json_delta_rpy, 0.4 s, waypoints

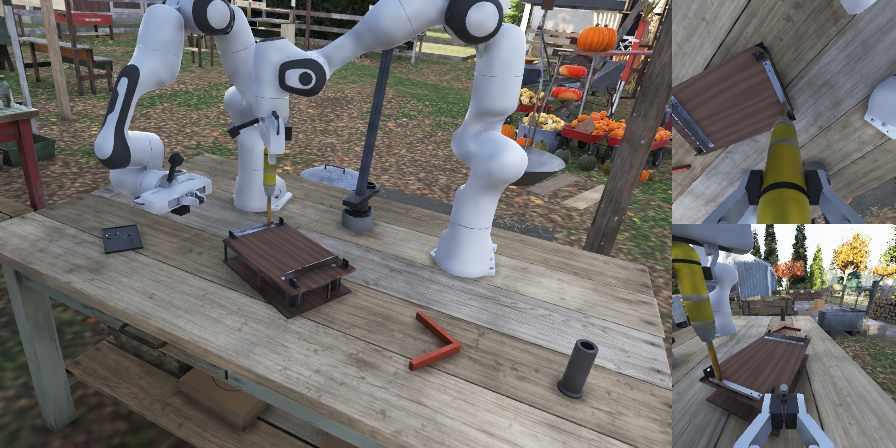R 438 -265 167, 0 100 0, 100 0 0, 2. L 303 -138 278, 0 1 -100, -72 -70 -1, 34. Camera 1263 511 648, -82 -38 -43, -45 89 8

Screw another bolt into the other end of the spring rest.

{"right": {"position": {"x": 0.2, "y": 82.0, "z": -0.3}, "rotation": {"roll": 0.0, "pitch": 0.0, "yaw": -0.1}, "grip": 0.00}, "left": {"position": {"x": 27.6, "y": 22.4, "z": 69.1}, "rotation": {"roll": 0.2, "pitch": -0.1, "yaw": -0.7}, "grip": 0.00}}
